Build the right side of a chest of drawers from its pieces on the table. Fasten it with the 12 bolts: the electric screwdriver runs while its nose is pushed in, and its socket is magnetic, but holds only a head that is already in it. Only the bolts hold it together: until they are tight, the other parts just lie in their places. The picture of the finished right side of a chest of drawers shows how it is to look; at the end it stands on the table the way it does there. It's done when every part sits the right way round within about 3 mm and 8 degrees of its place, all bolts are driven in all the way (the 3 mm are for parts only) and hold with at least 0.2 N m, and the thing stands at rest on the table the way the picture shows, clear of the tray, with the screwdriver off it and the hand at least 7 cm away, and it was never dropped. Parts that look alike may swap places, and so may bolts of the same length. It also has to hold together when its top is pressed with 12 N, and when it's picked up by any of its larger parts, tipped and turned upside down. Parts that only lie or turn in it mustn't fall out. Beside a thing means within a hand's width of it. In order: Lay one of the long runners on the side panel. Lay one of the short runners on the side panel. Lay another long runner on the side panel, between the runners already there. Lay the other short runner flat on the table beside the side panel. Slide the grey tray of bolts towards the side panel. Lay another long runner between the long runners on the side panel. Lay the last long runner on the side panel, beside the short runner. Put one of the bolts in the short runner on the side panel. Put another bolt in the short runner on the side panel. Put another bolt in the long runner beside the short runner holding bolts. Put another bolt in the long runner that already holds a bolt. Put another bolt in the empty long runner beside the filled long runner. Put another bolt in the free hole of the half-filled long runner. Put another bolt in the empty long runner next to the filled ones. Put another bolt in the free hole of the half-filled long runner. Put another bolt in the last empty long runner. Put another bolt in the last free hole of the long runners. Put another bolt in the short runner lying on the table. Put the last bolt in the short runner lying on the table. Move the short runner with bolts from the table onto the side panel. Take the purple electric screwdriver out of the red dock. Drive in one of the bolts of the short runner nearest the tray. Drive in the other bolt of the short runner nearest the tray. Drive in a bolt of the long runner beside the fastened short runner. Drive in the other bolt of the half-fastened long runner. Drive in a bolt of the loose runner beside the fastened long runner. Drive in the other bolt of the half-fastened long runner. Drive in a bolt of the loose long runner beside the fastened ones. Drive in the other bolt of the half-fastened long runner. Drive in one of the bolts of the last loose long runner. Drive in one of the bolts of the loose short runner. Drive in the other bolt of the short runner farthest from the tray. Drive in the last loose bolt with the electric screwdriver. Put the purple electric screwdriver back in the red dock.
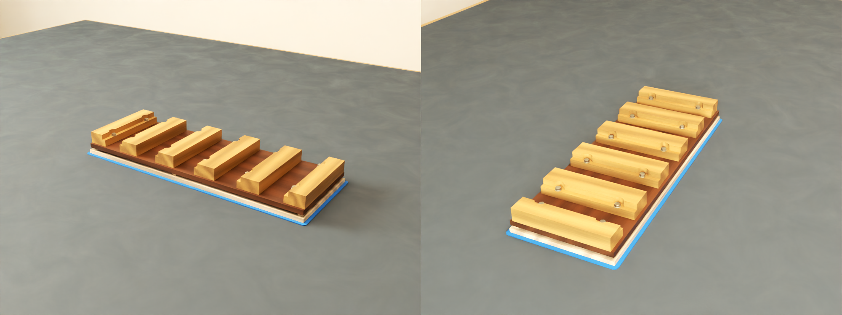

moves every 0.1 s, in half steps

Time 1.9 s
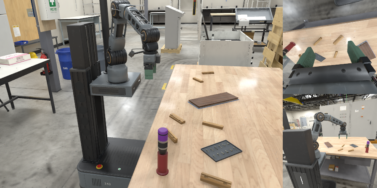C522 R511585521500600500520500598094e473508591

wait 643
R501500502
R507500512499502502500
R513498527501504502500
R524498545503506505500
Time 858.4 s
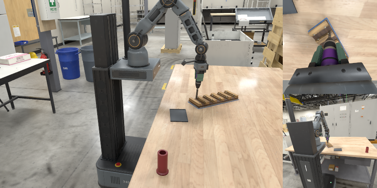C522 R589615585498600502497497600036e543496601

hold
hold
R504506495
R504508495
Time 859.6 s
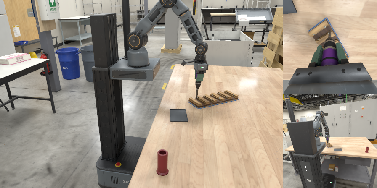C522 R589615585499600503497497600036e543496600

hold
hold
hold
hold
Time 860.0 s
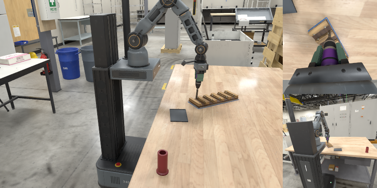C522 R589615585499600503497497600036e543496600

hold
hold
hold
hold
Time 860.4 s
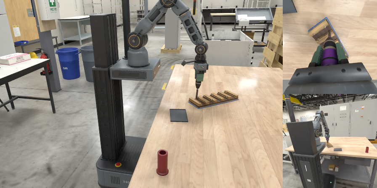C522 R589615585500600502497498600036e543496601

hold
R502508494
R501508496494500498490
R502508494496500499490
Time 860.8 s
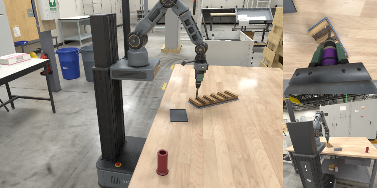C522 R589615585500600502497498600036e543496601

R502508494496500499490
R502506494496502499490
hold
R501508496494500498500
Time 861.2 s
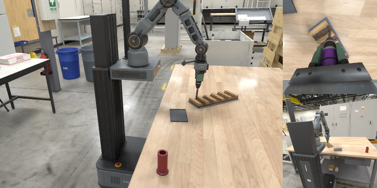C522 R589615585499600502498498600036e543496600

hold
hold
hold
hold
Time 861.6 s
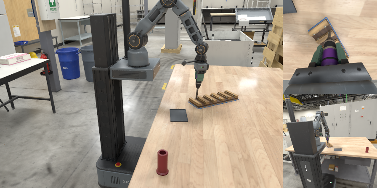C522 R589615584499600503498497600036e543496600

hold
hold
hold
hold
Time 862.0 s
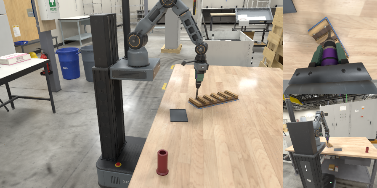C522 R589615585500600502498498600036e543496601

R500504494
R499500496
R499496496
R501496496
